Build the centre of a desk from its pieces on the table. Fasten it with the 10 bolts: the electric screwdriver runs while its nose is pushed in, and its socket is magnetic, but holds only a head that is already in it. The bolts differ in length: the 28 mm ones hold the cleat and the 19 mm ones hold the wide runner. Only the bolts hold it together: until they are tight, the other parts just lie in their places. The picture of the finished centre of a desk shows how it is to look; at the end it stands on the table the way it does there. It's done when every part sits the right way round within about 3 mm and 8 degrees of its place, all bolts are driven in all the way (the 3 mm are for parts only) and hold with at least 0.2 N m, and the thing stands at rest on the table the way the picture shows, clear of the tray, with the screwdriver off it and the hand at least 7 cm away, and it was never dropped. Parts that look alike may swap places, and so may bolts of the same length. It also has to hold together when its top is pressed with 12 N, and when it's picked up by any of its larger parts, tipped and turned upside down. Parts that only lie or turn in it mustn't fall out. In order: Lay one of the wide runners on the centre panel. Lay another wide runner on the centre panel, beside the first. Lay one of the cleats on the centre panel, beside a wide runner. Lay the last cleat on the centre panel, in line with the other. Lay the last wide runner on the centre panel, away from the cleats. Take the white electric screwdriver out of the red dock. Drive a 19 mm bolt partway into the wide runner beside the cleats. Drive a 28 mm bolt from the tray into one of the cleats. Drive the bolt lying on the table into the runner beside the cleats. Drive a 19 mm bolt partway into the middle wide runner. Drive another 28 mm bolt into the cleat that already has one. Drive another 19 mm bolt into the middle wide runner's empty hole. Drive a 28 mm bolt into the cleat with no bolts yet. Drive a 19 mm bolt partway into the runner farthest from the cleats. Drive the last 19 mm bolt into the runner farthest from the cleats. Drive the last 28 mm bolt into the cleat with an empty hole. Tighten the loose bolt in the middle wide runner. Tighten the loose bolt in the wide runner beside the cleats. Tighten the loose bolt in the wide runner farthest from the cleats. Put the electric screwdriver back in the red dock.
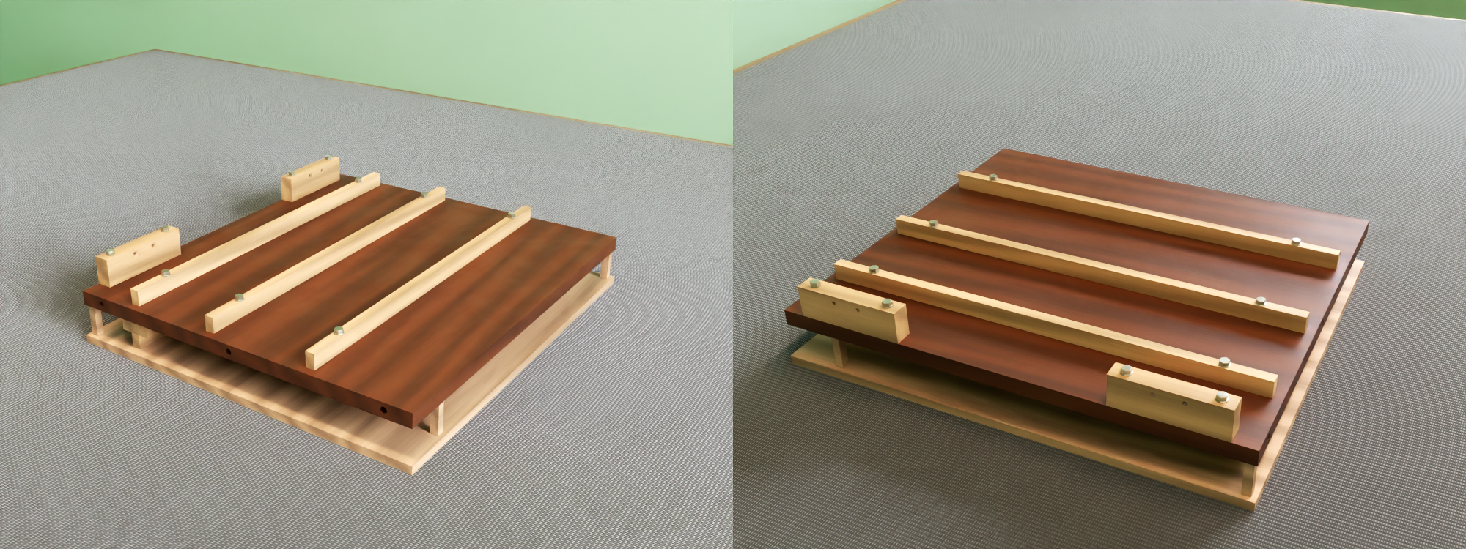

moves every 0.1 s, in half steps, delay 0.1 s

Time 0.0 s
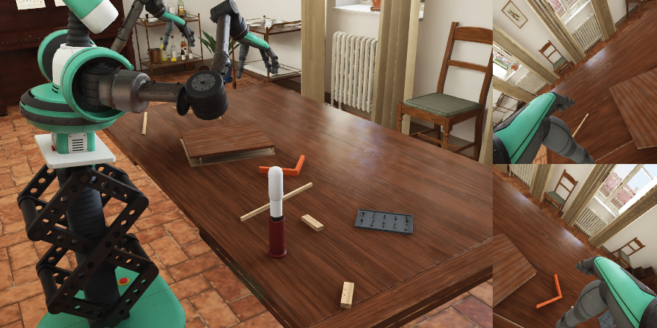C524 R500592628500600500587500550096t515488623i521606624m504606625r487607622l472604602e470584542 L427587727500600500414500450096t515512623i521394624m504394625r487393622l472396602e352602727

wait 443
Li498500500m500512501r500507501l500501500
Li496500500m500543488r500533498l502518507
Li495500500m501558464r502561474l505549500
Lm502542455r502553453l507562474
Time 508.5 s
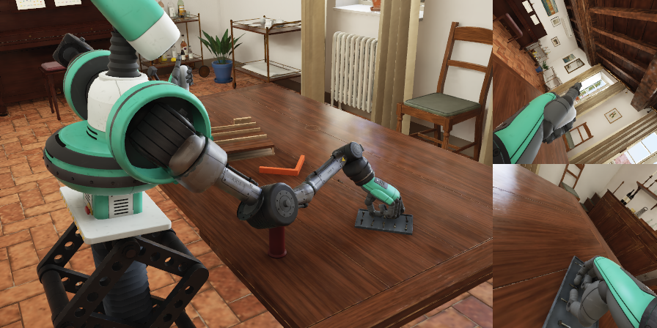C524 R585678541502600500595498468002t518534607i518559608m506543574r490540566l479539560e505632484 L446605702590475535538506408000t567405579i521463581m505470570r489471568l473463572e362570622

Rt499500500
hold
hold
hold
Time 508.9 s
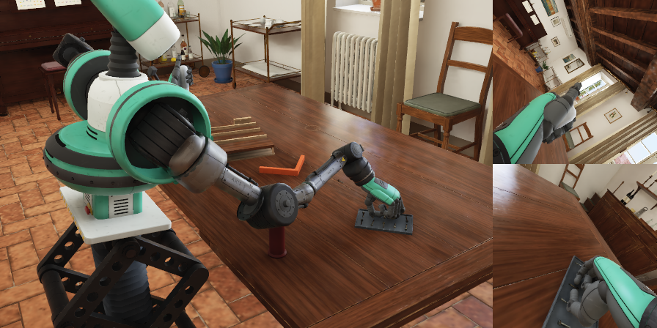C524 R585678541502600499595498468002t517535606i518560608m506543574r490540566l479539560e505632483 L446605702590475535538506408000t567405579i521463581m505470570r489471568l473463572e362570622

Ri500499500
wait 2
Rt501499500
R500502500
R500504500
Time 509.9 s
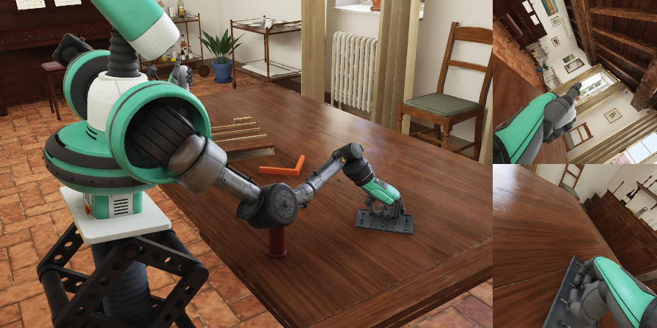C524 R585678541502600500595498468001t518535606i518559607m506543574r490540566l479539560e505632483 L446605702590475535538506408000t567405579i521463581m505470570r489471568l473463572e362570622

Rt502514492i503487492l501500497
R501504498t501509496i501492496m500500497r500500497l501501497
R501506498t501510495i502491495m500500497r500500497l501501498
Rt501510495i502490495m500500497l500500498
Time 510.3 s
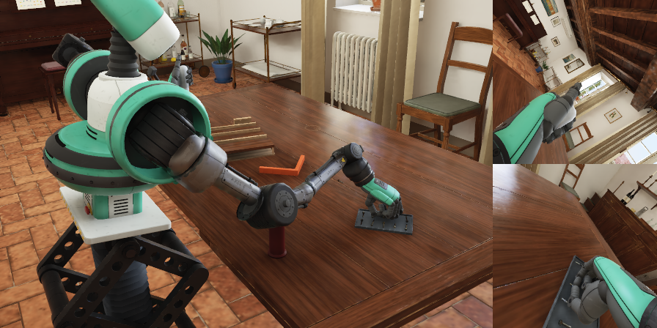C524 R585678541502600500595498468000t518541604i519554606m507544571r490540562l479540556e505632484 L446605702590475535538506408000t567405579i521463581m505470570r489471568l473463572e362570622

Rt501508496i502492496m500500497r500501497l500500498
Rt501509495i502491495m500500497l500500498
Rt501512493i501488493m500500497r500501497l500501498
R499508497m500500497l500501498
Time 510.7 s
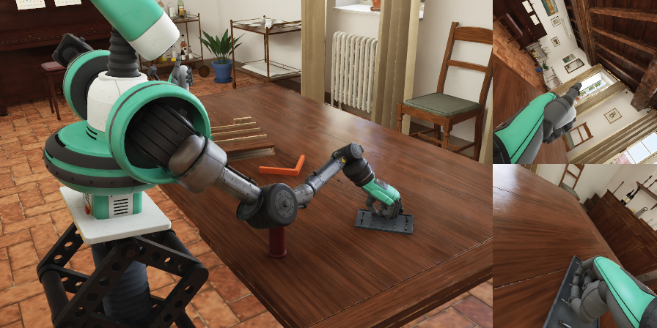C524 R585678541502600500595498468000t518541604i520554606m507544567r490541559l479540553e505632484 L446605702590475535538506408000t567405579i521463581m505470570r489471568l473463572e362570622

R499508497t502513492i502487492m500500497r500501498
Rm500501498l500501499
Rr500501499l500501499
Rm500501499r500501499
Rr500501499
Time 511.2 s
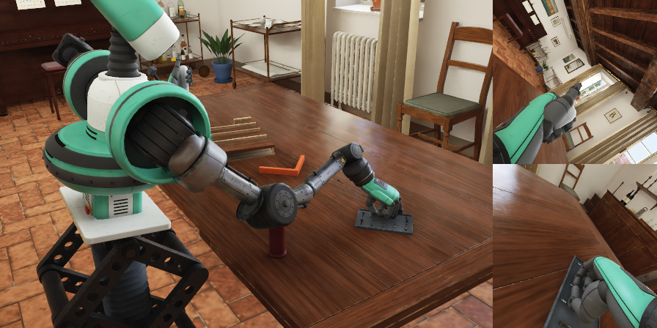C524 R585678542503600500595497468000t518541604i520553606m507545563r490542556l478542551e505632484 L446605702590475535538506408000t567405579i521463581m505470570r489471568l473463572e362570622

hold
Re472516526
hold
hold
R499508497499500502500
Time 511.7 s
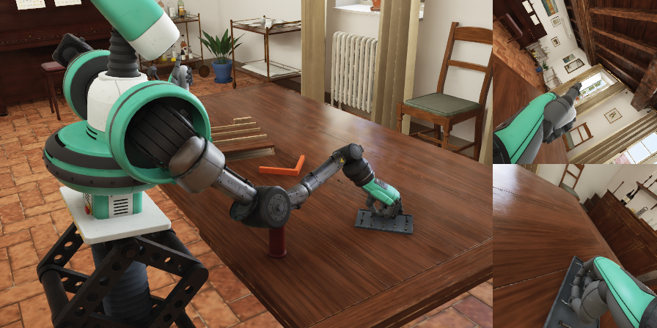C524 R585678541503600500595498468000t518541604i520553606m507545562r490543556l478542551e502634487 L446605702590475535538506408000t567405579i521463581m505470570r489471568l473463572e362570622

hold
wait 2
R499506497
R497498497
R497490497e507498492
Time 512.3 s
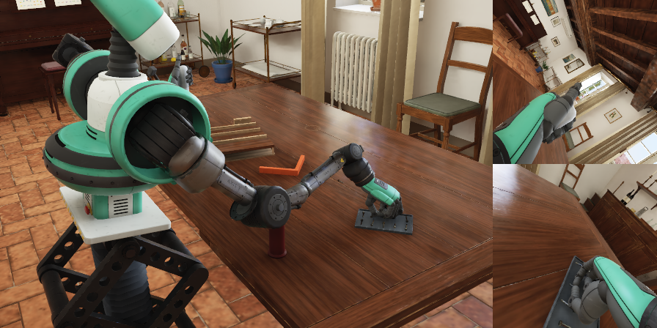C524 R585678541502600500595498468000t518541604i520553606m507545562r490543556l478542551e502634487 L446605702590475535538506408000t567405579i521463581m505470570r489471568l473463572e362570622

R499482497t503514492
R503478499e513490494
hold
hold
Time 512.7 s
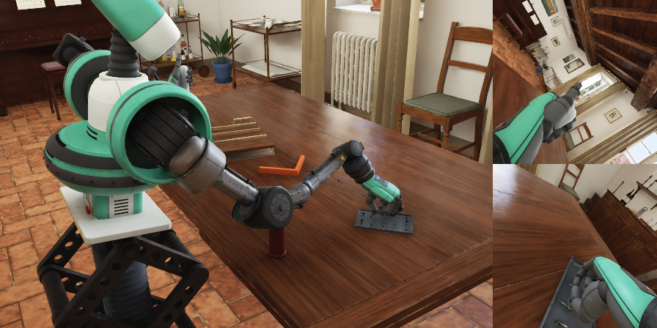C524 R585676541502600500595498468000t518541605i519553607m507545562r490543556l478542551e503633485 L446605702590475535538506408000t567405579i521463581m505470570r489471568l473463572e362570622

hold
hold
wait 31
R500496500 L503496497
R499490502 L512496491498502499500
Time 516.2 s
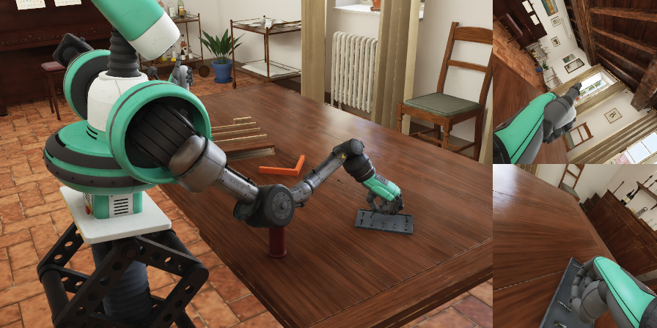C524 R585675541502600500595498468000t518541605i519553607m507545562r490543556l478542551e504633485 L446605702590475535538506408000t567405579i521463581m505470570r489471568l473463572e362570622

R501484504496498499500 L523494483496504499500
R499478508491494497500 L542490472495506496500
R497476516485488495500 L560486462494508494500
R496478524479484493500 L577486451493510491500
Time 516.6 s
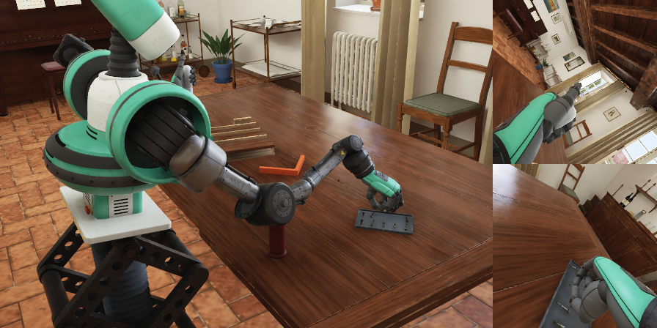C524 R585672542503600497595496470000t518541605i519553607m507545562r490543556l478542551e504632486 L451604699591474533535503407000t567405579i521463581m505470570r489471568l473463572e362571622

R494480530475480493500 L586482444493510491500
R491482531471478492500 L589480440493512491500
R491484531470478489500 L591478441491512490500
R490484533472478490500 L591478441491512490500
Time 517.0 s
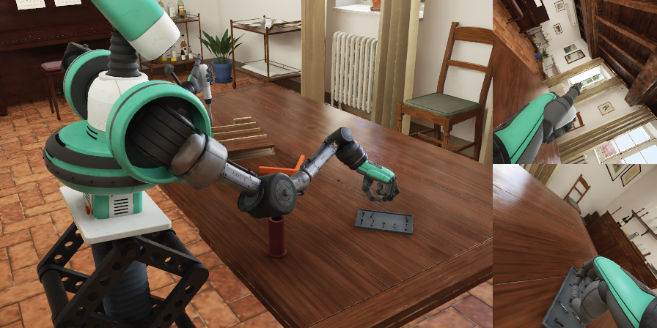C524 R584668547510597480598487485000t518541605i519553607m507545562r490543556l478542551e505628491 L469600688591469528528496404000t567405579i521463581m505470570r489471567l473463572e365578624

R492484533472476490500 L593480442490512492500
R491486531469476491500 L590482443490512492500
R492488529470478489500 L587484442491510490500
R492488529472478490500i503486490 L587486442493510491500
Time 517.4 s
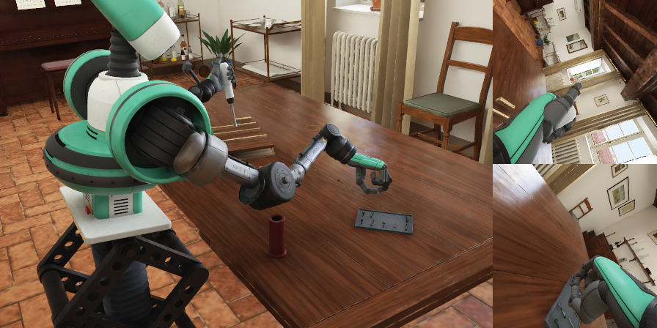C524 R583665554522590462598479506000t518541605i519553607m507545562r490543556l478542551e505625496 L488596676590464523520487403000t567405579i521463581m505470570r489471567l473463572e372591627

R494488530472478490500 L588488442491510490500
R494486530471476492500 L588484444491510490500l500500497
R491484531471476492500e503482516 L588484442491510490500e575550497
R490486528472478490500 L588486442491512490500
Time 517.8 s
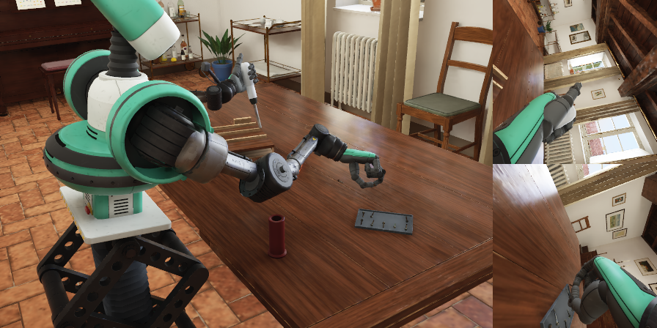C524 R582662560536578448593475527000t518541605i519553607m507545562r490543556l478542551e504622501 L507594664589458519511480403000t567405579i521463581m505470570r489471567l473463572e386605628

R491486526472478490500e506482513 L589486440491512490500i500500493
R489488526471476492500e509478510 L589484440490510492500r500499495
R491486526470476489500e511476510 L591480441490510492500
R492488527472478490500e508478513 L590480443491510490500m500498493
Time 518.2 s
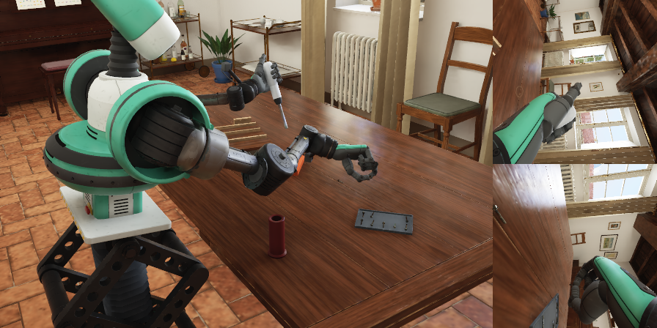C524 R580658565550562440585477547000t518541605i519553607m507545562r490543556l478542551e505618504 L526590652587452515502473404000t567405579i521463581m505470570r489471567l473463572e404614625

R492488527471478492500e508478513 L588486442491510490500
R494486528471478492500 L587484442491510490500r499499495l500500497
R492486527472478490500 L585482439490510492500
R490486528471476492500 L582486442490510492500e580496461
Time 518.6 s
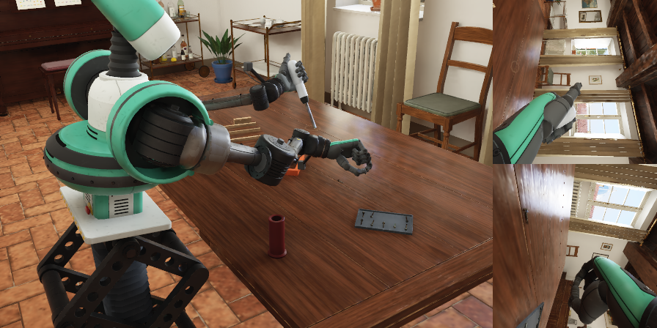C524 R580655571564544438574483565000t518541605i519553607m507545562r490543556l478542551e506614507 L545587640583446512493467406000t567405579i521463581m505470570r489471567l473463572e424618618

R490486528469476491500 L573490450492510493500
R491488526470478489500 L556492463494508494500
R489490526472478490500e504494501 L538494475495504496500l500500497
R489488524472476490500 L519496488
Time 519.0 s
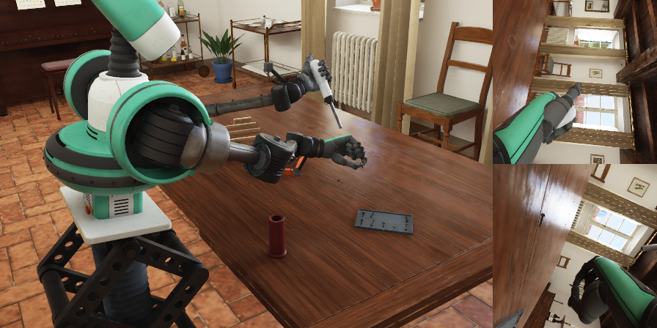C524 R578652577577526442562495579000t518541605i519553607m507545562r490543556l478542551e505614508 L561584629581442510484463408000t567405579i521463581m505470570r489471567l473464572e439618610

R490486522471476492500 L506498494
R491486524471478492500 Lr500499495
R491486524470478489500
R493486525470476489500
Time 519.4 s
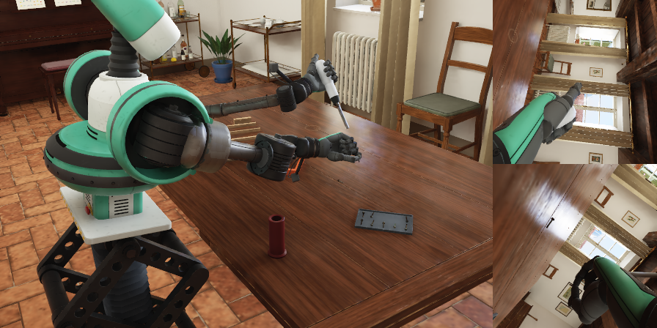C524 R577649583587509452547509588000t518541605i519553607m507545562r490543556l478542551e507612507 L564584627580441510484462409000t567405579i521463581m505470570r489471567l473464572e441617608

R494488523472478490500
R493488525471478492500
R493488525469476491500
R494484523470476489500
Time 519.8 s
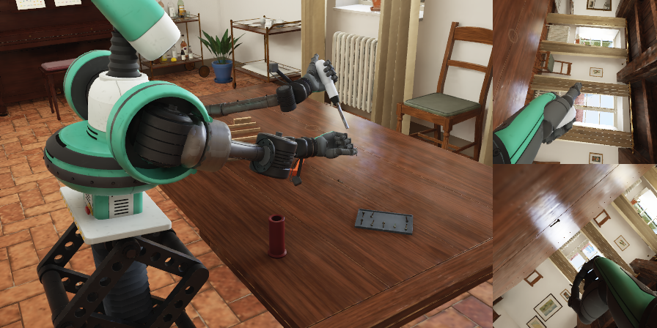C524 R575646589594493467534525591000t518541605i519553607m507545562r490543556l478542551e508611506 L564584627580441510484462409000t567405579i521463581m505470570r489471567l473464572e441617608

R495484521472478490500
R495486520473480492500
R499488515477482494500 L499498497
R499490510485486495500 L502502494
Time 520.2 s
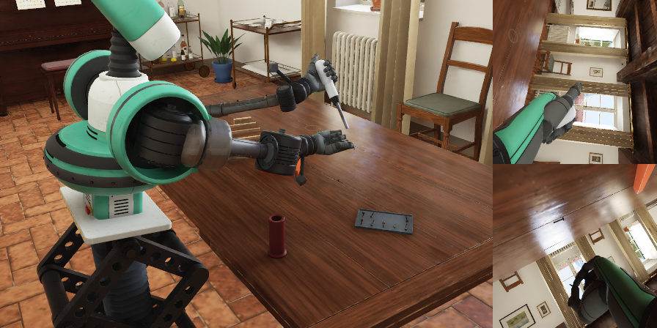C524 R574642595597480488520545587000t518541605i519553607m507545562r490543556l478542551e512608503 L564584627580441510484462409000t567405579i521463580m505470570r489471567l473464572e441617608

R497494508491492497500 L503508491l500500496
L506516489498502499500
L506520489
L506518489r500499495
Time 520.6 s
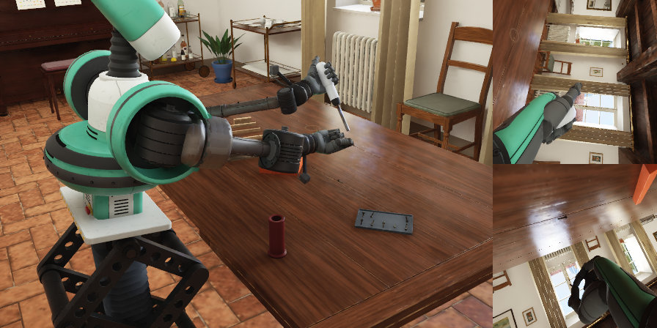C524 R574641597597477494517549585000t518541605i519553607m507545562r490543556l478542551e513607503 L564586626580441510483462409000t567405579i521463580m505470570r489471567l473464571e442618607

L505510491
hold
Lm500498493
hold
